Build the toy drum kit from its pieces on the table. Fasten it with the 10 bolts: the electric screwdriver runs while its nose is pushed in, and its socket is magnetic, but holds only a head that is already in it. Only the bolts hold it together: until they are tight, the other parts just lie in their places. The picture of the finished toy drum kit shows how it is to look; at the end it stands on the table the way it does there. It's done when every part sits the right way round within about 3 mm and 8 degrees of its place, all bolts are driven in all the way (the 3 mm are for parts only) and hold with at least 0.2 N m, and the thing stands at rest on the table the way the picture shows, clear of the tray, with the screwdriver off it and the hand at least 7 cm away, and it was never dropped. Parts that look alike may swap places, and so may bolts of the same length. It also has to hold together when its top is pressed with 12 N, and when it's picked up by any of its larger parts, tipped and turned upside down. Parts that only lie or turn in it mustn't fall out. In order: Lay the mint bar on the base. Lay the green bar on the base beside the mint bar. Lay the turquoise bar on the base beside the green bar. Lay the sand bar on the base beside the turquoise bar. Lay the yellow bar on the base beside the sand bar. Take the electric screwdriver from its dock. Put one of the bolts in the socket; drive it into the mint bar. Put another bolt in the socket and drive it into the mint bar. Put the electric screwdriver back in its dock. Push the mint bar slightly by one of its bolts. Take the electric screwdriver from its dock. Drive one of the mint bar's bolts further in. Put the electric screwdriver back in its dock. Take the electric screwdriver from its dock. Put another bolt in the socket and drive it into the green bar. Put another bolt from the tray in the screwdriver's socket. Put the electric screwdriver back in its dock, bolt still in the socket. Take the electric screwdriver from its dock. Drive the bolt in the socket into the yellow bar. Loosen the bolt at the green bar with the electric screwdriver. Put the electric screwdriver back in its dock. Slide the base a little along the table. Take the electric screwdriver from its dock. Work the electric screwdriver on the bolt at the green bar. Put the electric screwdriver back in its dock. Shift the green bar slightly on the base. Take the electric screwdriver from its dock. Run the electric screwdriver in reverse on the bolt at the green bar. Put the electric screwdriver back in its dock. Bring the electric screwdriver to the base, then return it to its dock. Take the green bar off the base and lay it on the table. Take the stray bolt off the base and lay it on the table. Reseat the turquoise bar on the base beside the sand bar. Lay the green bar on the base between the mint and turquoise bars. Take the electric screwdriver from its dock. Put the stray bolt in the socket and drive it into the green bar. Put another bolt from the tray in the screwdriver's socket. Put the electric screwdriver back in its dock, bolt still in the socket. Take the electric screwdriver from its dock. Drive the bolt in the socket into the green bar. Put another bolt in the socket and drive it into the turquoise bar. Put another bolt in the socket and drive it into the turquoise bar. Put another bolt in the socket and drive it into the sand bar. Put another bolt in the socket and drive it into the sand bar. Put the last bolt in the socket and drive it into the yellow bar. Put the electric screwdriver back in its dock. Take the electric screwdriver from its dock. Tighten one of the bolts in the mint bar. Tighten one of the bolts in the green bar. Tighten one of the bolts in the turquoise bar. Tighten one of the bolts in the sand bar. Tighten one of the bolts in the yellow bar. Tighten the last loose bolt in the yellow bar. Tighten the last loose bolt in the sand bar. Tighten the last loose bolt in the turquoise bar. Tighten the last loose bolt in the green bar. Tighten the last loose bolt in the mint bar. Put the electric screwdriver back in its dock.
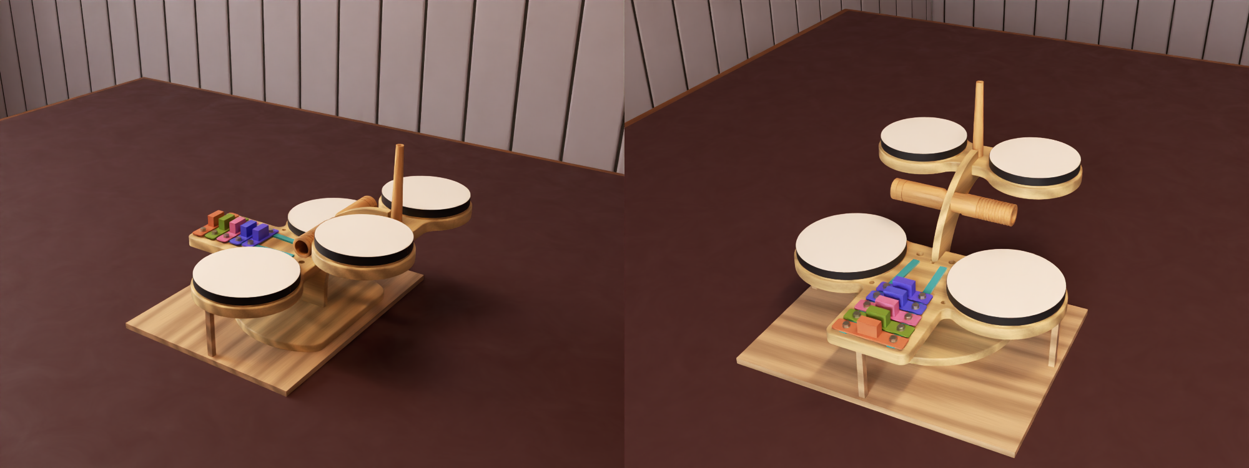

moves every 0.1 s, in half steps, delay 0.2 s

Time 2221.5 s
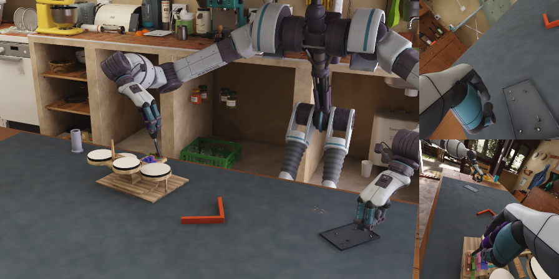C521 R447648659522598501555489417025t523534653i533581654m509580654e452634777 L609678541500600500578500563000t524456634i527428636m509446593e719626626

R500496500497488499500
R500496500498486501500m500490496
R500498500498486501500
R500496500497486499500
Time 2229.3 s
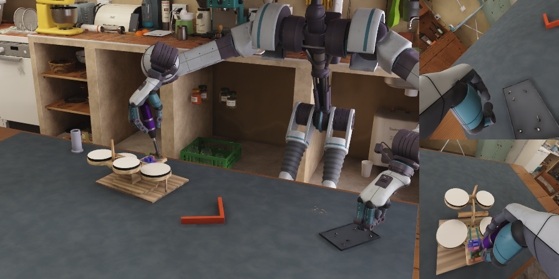C521 R446647659522598499407521469025t523534653i534580654m509580654e448626776 L609678541500600500578500562000t524456634i527428636m509446593e719626626

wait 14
R501498502
R501500502
hold
R500500500
R502502499
hold
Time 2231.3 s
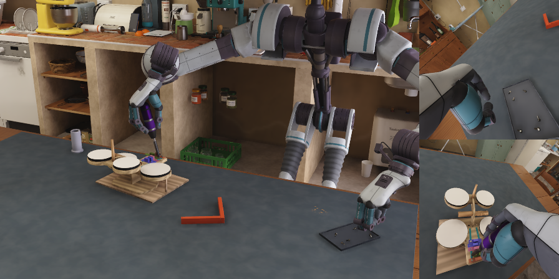C521 R446647659522598499407521469025t523534653i534580654m509580654e448626777 L609678541500600500578500562000t524456634i527428636m509446593e719626626

R501500502
R501500502498494501500
R500502500496484500500
R500502500494474499500
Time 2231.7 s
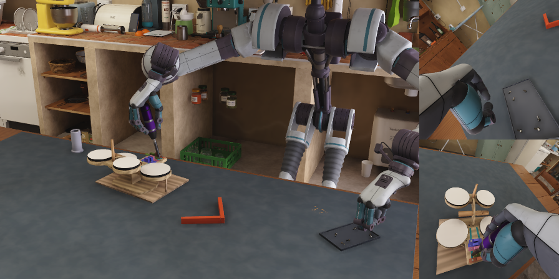C521 R447648659522598499408520466025t523534653i534580654m509580654e448626777 L609678540500600500578500562000t524456634i527428636m509446593e719626626

R500502500494470499500t501524493
R500500500493470500500
R501500502493470500500
R499500503493468500500
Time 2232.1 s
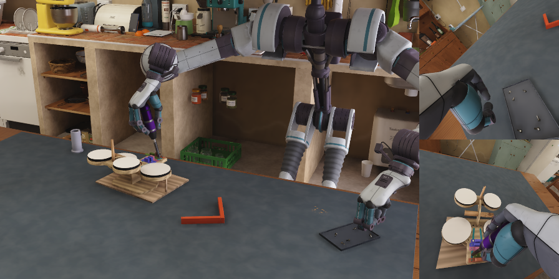C521 R447648659522598500416519449025t522534653i534580654m509580654e448623783 L609678541500600500578500562000t524456634i527428636m509446593e719626626

R498500501493468500500
R498500501492470498500i498488496
R498500501492470498500t503524493
R497500499493470500500
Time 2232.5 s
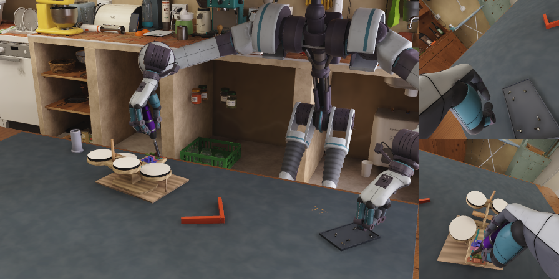C521 R447648659522597500430516430025t522534653i534580654m509580654e448619789 L609678541500600500578500562000t524456634i527428636m509446593e719626626

R499500498493470500500
R501500497493470500500i498487496m499489495
R501500497493470500500
R500500500493470500500t503525492
